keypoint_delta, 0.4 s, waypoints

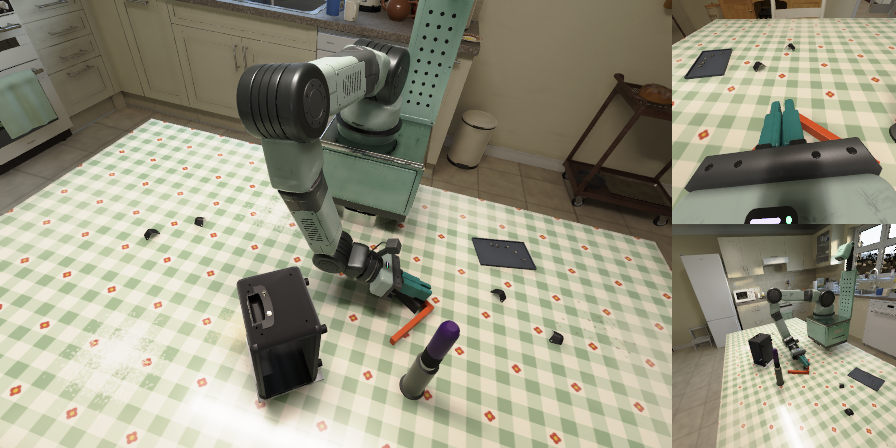R 246 599 417, 92 35 -15, -11 -14 -98, 6. Camera 651, 6 70 71, 100 -9 0

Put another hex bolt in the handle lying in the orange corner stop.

R500501496498499492499501504
